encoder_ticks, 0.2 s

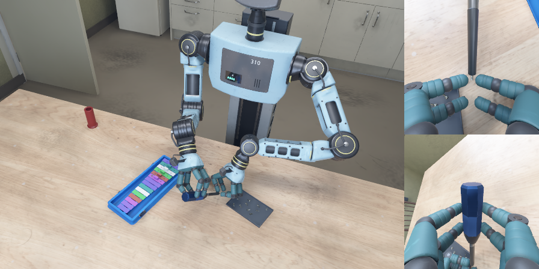R joints 12 -6 -19 107 14 -70 118, 553 6 138, 61 50 -61, 9 -81 -58, 22, tips 19 -19 129, 19 20 131, -19 20 131, -19 -19 130. L joints 46 42 -81 119 -154 68 -34, 443 61 33, 48 -23 -85, -42 -91 1, 8, tips 19 12 109, 19 -12 109, -19 -12 109, -19 12 109. Torso joints 674. Base. Camera 1144 276 987, -68 -29 -67, -42 91 3
2189,1975,1828,3262,2211,1248,3396,22,19,-19,129,19,20,131,-19,20,131,-19,-19,130,2576,2521,1131,3399,294,2821,1667,8,19,12,109,19,-12,109,-19,-12,109,-19,12,109,674,0,0,2048

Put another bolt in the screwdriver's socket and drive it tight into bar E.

2193,1975,1831,3264,2214,1243,3395,7,19,6,117,19,-18,108,-19,-17,108,-19,18,107,2575,2525,1131,3402,293,2820,1667,7,19,12,108,19,-11,109,-19,-11,109,-19,11,109,674,0,0,2048
